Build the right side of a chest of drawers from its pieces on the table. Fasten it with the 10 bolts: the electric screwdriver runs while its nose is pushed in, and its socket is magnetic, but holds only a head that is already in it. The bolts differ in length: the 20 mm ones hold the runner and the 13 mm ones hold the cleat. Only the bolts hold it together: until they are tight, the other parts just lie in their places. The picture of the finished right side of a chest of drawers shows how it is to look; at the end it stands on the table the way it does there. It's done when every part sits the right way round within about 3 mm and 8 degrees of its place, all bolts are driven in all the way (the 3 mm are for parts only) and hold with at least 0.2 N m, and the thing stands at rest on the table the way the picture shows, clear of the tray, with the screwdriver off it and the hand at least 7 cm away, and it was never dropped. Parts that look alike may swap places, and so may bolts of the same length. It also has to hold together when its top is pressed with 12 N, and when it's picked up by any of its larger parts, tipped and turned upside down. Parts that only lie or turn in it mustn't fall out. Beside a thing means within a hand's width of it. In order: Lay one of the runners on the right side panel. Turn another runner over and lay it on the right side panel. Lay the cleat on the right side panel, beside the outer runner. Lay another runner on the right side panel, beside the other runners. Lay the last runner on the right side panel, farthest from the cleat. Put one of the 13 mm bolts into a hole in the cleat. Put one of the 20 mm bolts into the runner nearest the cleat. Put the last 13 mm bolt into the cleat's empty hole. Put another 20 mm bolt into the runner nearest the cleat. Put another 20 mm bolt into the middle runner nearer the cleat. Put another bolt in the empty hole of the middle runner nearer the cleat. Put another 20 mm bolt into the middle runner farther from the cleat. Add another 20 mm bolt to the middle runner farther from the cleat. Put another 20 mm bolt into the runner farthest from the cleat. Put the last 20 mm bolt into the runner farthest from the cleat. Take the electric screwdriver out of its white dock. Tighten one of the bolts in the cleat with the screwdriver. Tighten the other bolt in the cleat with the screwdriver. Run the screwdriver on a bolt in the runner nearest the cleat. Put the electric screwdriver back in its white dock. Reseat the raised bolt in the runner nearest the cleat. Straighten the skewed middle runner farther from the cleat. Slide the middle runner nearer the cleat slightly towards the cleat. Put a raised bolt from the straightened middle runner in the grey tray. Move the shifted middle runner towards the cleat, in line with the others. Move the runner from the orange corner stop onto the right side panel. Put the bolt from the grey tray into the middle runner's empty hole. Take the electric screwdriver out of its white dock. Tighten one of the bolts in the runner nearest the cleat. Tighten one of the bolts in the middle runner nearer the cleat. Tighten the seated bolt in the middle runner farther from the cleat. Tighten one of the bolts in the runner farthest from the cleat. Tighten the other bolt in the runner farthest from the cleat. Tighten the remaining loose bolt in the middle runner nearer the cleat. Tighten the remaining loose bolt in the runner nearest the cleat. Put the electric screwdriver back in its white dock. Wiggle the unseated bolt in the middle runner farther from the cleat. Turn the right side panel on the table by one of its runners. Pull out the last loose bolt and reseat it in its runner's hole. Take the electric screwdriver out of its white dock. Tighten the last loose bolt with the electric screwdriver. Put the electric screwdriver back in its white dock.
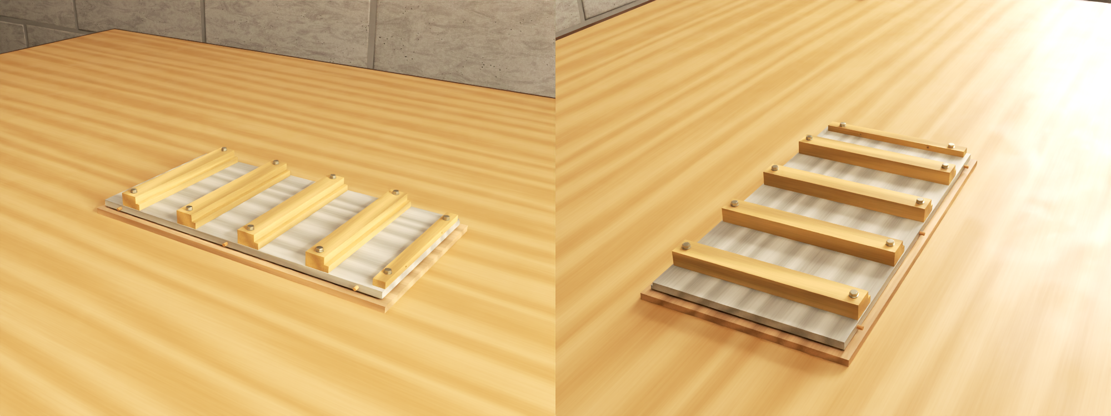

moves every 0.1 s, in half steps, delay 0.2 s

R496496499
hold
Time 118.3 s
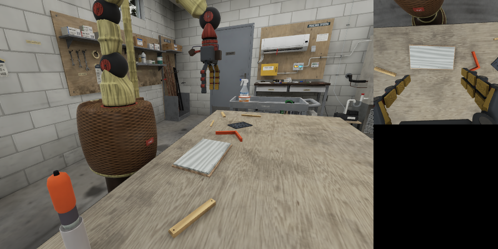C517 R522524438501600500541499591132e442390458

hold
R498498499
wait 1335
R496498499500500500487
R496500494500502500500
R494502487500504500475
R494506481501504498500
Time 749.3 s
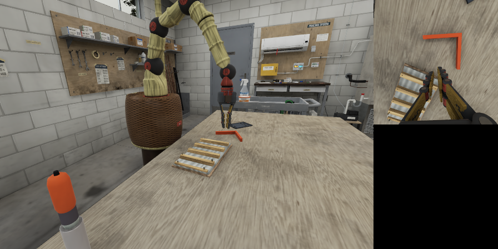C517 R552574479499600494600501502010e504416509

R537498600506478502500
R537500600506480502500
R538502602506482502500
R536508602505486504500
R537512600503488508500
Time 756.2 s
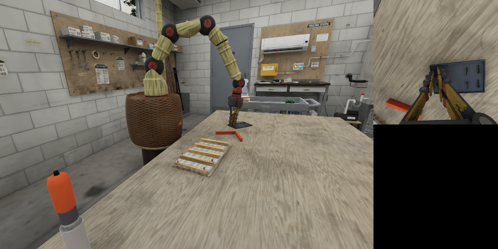C517 R576593541488599495594513532010e529435543

R498500499501500498497
R498500499501500498505
R498500499500500500492
R498500499500500500504
hold
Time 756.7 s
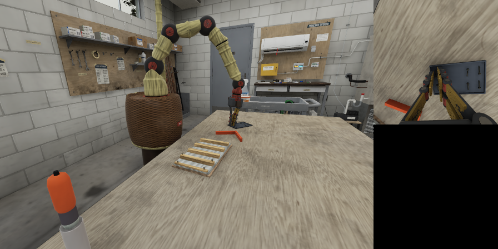C517 R576593541488599495594513532010e529435543

hold
hold
R500498500
R500496500
R504496501
R507496503
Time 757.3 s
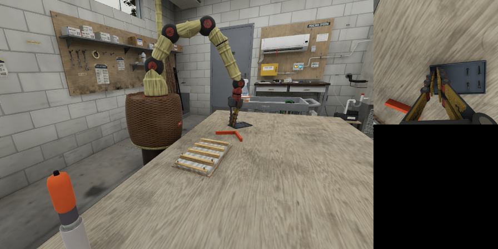C517 R576593541488599495594513532006e529435543

R507496503
R506498502500500500514
R502498501500500500504
hold
hold
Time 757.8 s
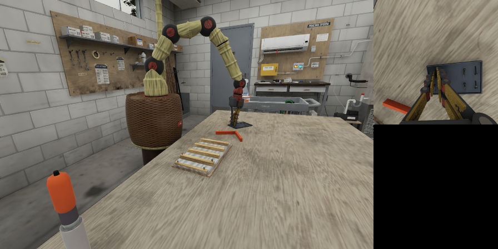C517 R578593542488599495594513532006e530436543

hold
hold
R498496499501500498500
R496496499504500491500
R494498498506500485500
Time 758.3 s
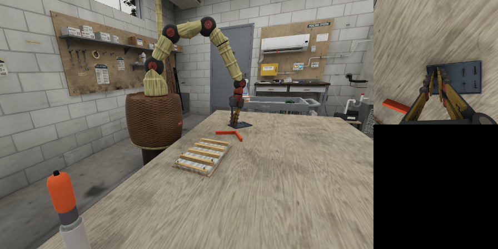C517 R578593542488599495594513532010e530436543

R492496499506500483500
R494496498506500483500
R498496499
R496498499501500496500
hold
